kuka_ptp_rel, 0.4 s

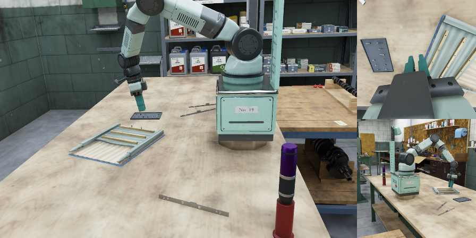R joints -14 57 -37 103 40 44 127, 436 -141 858, -17 -3 -99, -15 99 0, 14. Camera 81 1213 1284, 13 -93 -33, -99 -12 -5

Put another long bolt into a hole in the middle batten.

PTP_REL {A1 4.22, A2 2.34, A3 0.47, A4 -5.58, A5 -12.18, A6 -0.47, A7 -18.94}
GRIP(13.2)
